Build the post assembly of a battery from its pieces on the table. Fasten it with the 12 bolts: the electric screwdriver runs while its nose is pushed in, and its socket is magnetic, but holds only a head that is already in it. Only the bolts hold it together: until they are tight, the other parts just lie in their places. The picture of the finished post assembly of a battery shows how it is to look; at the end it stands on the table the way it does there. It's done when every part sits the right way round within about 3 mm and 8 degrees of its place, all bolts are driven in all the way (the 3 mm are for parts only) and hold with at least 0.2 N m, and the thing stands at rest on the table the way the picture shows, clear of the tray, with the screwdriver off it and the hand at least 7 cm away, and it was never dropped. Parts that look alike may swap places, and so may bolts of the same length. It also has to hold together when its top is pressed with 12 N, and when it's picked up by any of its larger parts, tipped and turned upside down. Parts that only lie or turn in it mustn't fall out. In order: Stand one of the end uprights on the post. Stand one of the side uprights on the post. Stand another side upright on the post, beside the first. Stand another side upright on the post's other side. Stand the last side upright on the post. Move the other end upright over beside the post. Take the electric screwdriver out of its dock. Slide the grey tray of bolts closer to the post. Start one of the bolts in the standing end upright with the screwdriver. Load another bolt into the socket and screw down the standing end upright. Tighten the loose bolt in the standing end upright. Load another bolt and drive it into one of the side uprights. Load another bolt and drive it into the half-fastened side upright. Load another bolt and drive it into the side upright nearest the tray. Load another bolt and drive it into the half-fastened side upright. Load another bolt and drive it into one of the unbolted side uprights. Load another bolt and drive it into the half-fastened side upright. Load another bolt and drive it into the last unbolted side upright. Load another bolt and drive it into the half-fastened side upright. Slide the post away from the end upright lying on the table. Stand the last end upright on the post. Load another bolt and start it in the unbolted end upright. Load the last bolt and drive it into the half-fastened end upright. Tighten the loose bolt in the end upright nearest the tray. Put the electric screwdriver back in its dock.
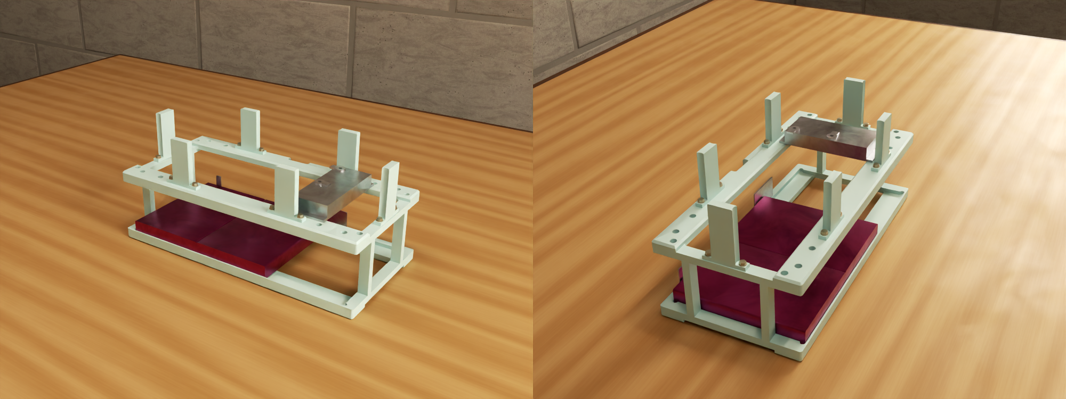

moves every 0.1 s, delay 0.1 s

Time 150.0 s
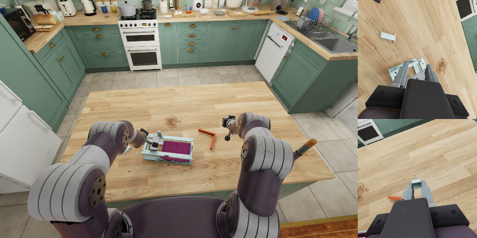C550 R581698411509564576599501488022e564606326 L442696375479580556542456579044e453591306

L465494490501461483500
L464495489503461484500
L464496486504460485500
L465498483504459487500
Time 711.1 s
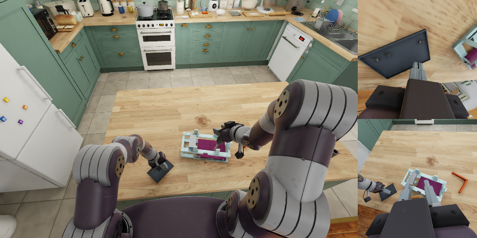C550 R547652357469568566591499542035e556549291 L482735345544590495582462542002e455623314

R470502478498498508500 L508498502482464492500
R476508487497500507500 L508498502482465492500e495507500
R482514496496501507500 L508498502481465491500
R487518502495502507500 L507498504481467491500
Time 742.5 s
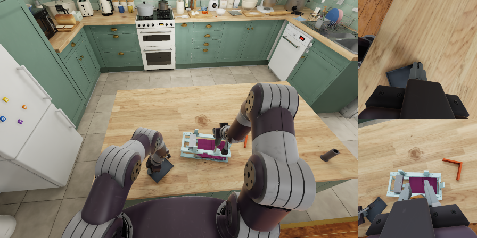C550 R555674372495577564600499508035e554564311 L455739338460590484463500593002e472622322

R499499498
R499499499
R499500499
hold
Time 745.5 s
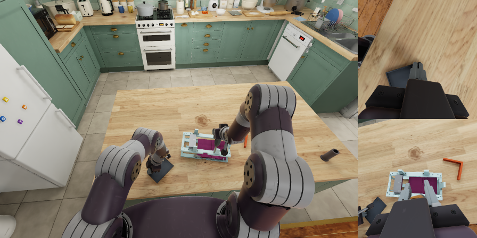C550 R554676372495577564600499508035e554566312 L455739338460590484463500593002e472622322

R499504498
R500505498
R500504499
hold
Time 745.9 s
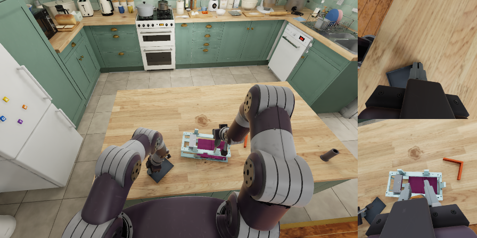C550 R555677373496577564600499508035e554567313 L456739338460590484463500593002e472623323

R499503498
hold
hold
hold
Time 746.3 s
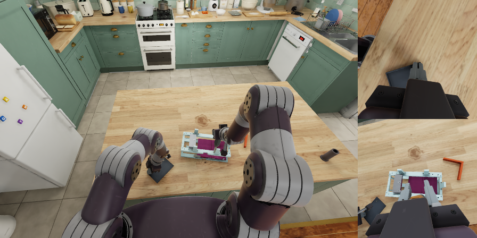C550 R555677373496577564600499508035e554567314 L456739338460590484463500593002e472623323

hold
hold
hold
R500503499
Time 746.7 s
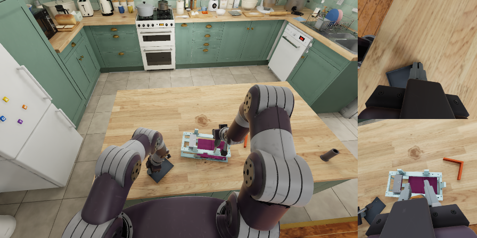C550 R555677373496577564600499508035e554567314 L455739338460590484463500593002e472623322

hold
hold
hold
hold
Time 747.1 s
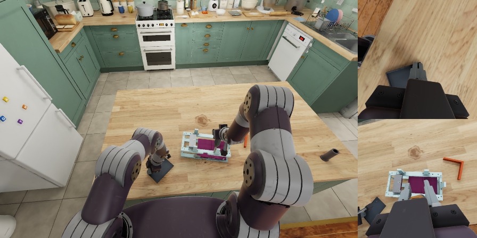C550 R555677373496577563600499508035e554567314 L455739338460590484463500593002e472623322

hold
hold
R499503498
hold
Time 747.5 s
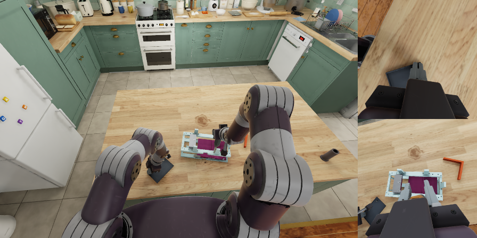C550 R555677373496577563600499508035e554567314 L455739338460590484463500593002e472623322

hold
hold
hold
hold
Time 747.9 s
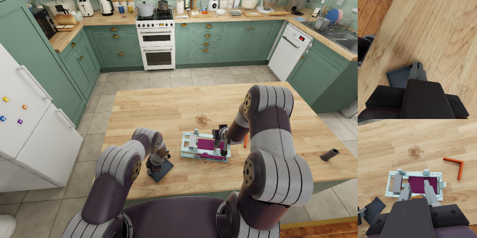C550 R555678373496577564600499508035e554567314 L455739338460590484463500593002e472623322

hold
R500503499
hold
hold
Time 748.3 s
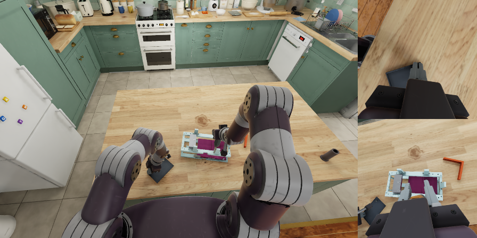C550 R555678373496577564600499508035e554568314 L455739338460590484463500593002e472622322

hold
hold
hold
hold
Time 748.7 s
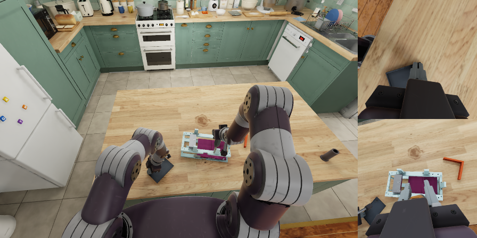C550 R555678373495577563600499508035e554568314 L455739338460590484463500593002e472623322

R499503498
hold
hold
hold
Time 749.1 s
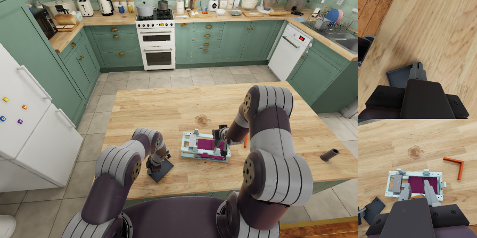C550 R555678373496577564600499508035e554568314 L455739338460590484463500593002e472623322

hold
hold
hold
hold
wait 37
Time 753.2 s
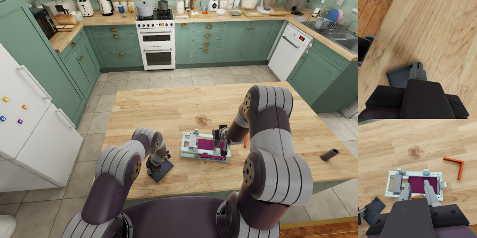C550 R555678373496577564600499508035e554568314 L455739338460590484463500593002e472622322

hold
hold
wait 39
R500499499 L500496499
R500493499 L500490499
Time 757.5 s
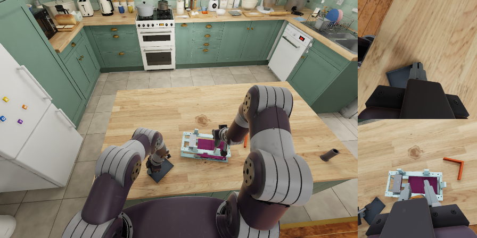C550 R555678373496577564600499508035e554568314 L455739338460590484463500593002e472622322

R495484499 L504487500499500496500
R489471500 L511488500496499489500
R482471498500500502500 L518491501495499482500
R478485496501499504500 L522495503496500478500
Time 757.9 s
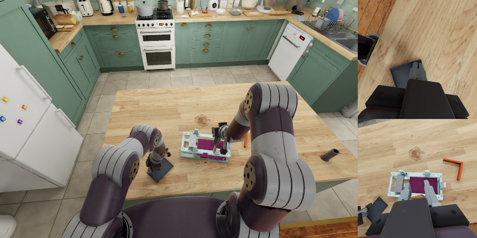C550 R552672372496577563600499508035e552562309 L458735338467593482463505593002e470617323

R478500495501499506500 L525499505498501475500
R481508494501499508500 L527500507501502474500
R483510493501499508500 L529499508505504475500
R484509492500499507500 L531498510508505476500
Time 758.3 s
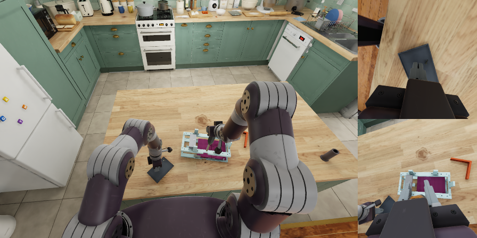C550 R544670371489576564599507509035e550561309 L469734340500598480469519593002e465613326

R484509492499499507500 L531497511512507478500
R485508493500499508500 L530498511515508482500
R486508493500500508500 L525498510515508488500
R486508493499500508500 L517498506511506493500
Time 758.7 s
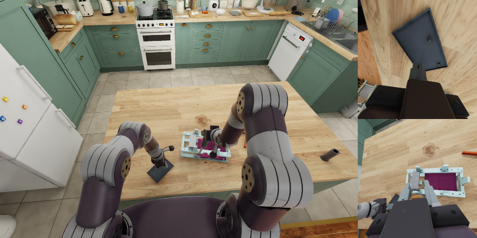C550 R538675368480574564598518510035e549565312 L483733345528596494484511598002e462614322

R486508493499499507500 L510499503507504496500
R486508493499499507500
R487507494499500507500 L501499499
R487507494499500508500 L500499499
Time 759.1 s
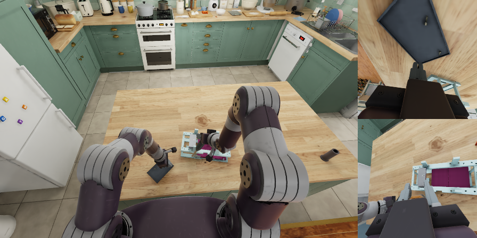C550 R531679366471572563595529510035e548569315 L488733347534594503491500600002e463615318

R487507493499500508500
R488507493499500507500
R489506493499500507500
R489506494499500507500
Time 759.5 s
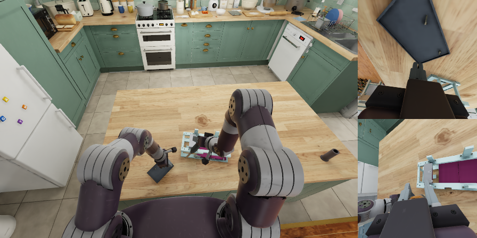C550 R526683364464569562591540509035e547574318 L488733347534594503491500600002e463615317

R489506495498500508500
R489506495498500508500
R488507494498500507500
R487510494499500506500
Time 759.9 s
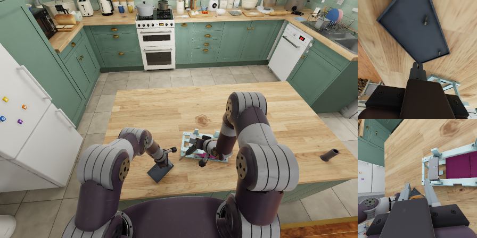C550 R521686362456566561586550507035e547579321 L488733347534594503491500600002e463615317

R488511495499499504500
R491510496
R494506497500500501500
R497502498
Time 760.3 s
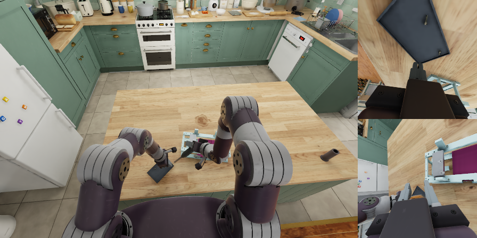C550 R516691361452564560583555507035e544586324 L488733347534594503491500600002e463615317

hold
hold
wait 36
R499499499
R498500498
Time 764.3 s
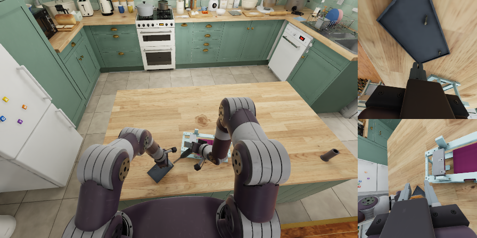C550 R516692361452564560583556507035e544586324 L488733347534594503491500600002e463615317

R498502497
R498503497
R497503497
R497503498 L500498499
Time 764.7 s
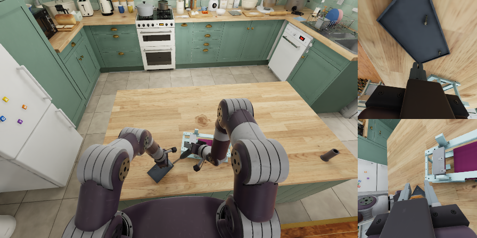C550 R515694360452564560583556507035e543588325 L488733347534594503491500600002e463615317

R497502498
R498501498
R498500498
R499500499
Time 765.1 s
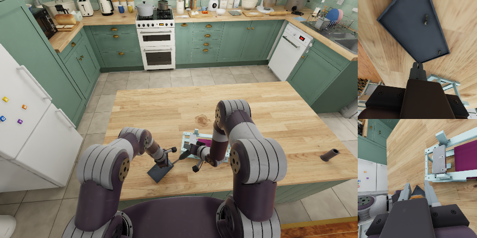C550 R514695360452564560583556507035e542589325 L488733347534594503491500600002e463615317

R499500499
hold
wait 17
R498500499
R497501499
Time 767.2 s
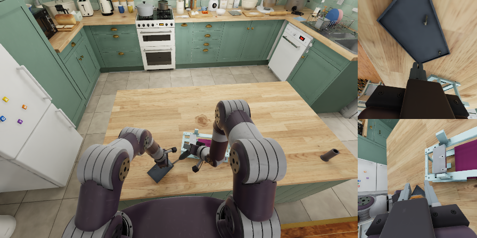C550 R514695360452564560583556507035e542590325 L488733347534594503491500600002e463615317

R497502498
R497503498
hold
R498502499
